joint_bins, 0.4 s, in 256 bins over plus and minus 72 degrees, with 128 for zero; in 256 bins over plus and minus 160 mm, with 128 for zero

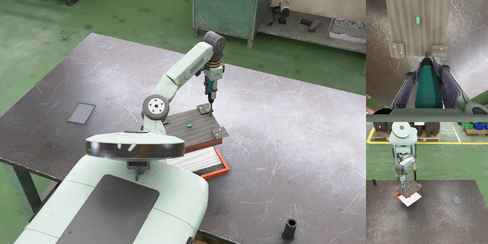R joints -31 120 95 51 62 106 -157, 838 31 316, -2 -1 -100, 71 71 -2, 27. Torso joints 616. Base. Camera -468 -399 1448, 67 29 -69, 39 -92 -1

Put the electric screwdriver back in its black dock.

131 129 128 123 128 131 130 0 128 128 128 128
